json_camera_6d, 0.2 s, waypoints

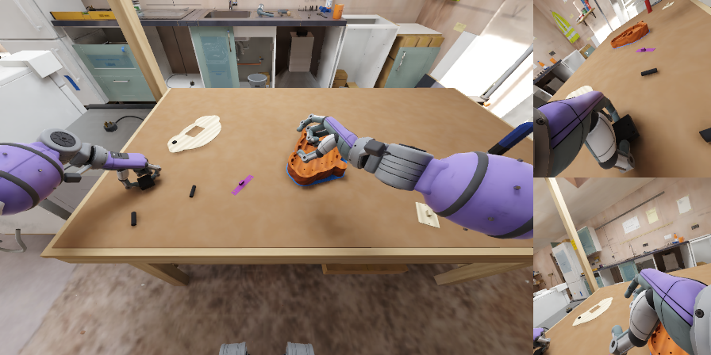R 78 -91 455, -85 15 51, 7 -92 39, 36, tips 15 12 111, 15 82 113, 6 44 74, -10 40 66. L -401 17 609, 0 65 76, -80 45 -38, 22, tips 17 -21 107, 17 -72 108, 6 -45 63, -10 -43 56. Base. Head 0 50. Camera 1243, 0 -64 -77
{"right": {"position": [0.078, -0.091, 0.455], "rotation": [-0.529, -0.369, -0.764, 0.071, -0.917, 0.393], "gripper": 0.036, "thumb": [0.015, 0.012, 0.111], "index": [0.015, 0.082, 0.113], "middle": [0.006, 0.044, 0.074], "ring": [-0.010, 0.040, 0.066]}, "left": {"position": [-0.401, 0.017, 0.609], "rotation": [0.595, 0.614, -0.520, -0.804, 0.454, -0.384], "gripper": 0.022, "thumb": [0.017, -0.021, 0.107], "index": [0.017, -0.072, 0.108], "middle": [0.006, -0.045, 0.063], "ring": [-0.010, -0.043, 0.056]}, "base": [0.000, 0.000, 0.000], "head": [0.000, 0.871]}

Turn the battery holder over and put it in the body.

{"right": {"position": [0.078, -0.091, 0.454], "rotation": [-0.529, -0.369, -0.764, 0.071, -0.917, 0.393], "gripper": 0.036, "thumb": [0.015, 0.011, 0.112], "index": [0.015, 0.081, 0.113], "middle": [0.006, 0.044, 0.074], "ring": [-0.010, 0.040, 0.066]}, "left": {"position": [-0.391, -0.009, 0.578], "rotation": [0.594, 0.617, -0.515, -0.804, 0.449, -0.389], "gripper": 0.007, "thumb": [0.017, -0.026, 0.106], "index": [0.018, -0.067, 0.106], "middle": [0.006, -0.044, 0.063], "ring": [-0.010, -0.043, 0.056]}, "base": [0.000, 0.000, 0.000], "head": [0.000, 0.871]}
